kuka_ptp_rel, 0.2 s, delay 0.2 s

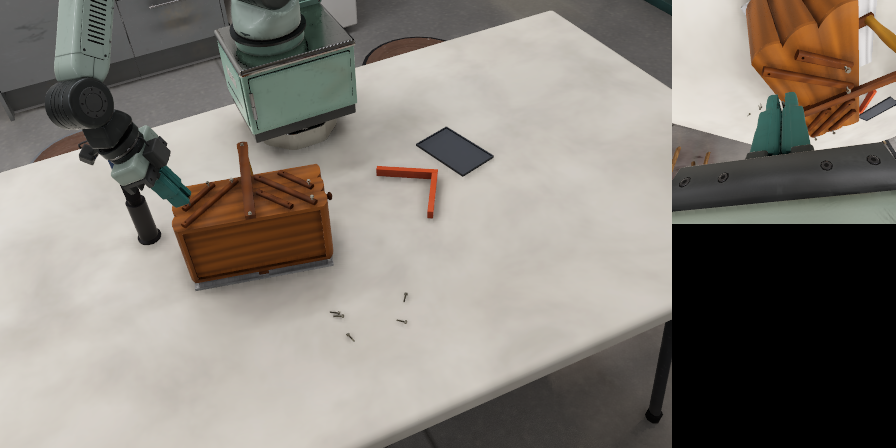R joints 60 44 20 93 9 58 -111, 384 -323 216, 9 41 -91, -88 45 12, 6. Camera 1239 -337 920, -67 22 -70, 39 92 -8

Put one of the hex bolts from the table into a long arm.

PTP_REL {A1 -0.06, A2 0.54, A3 -0.06, A4 -0.02, A5 -0.07, A6 -0.49, A7 -0.13}
GRIP(0.0)
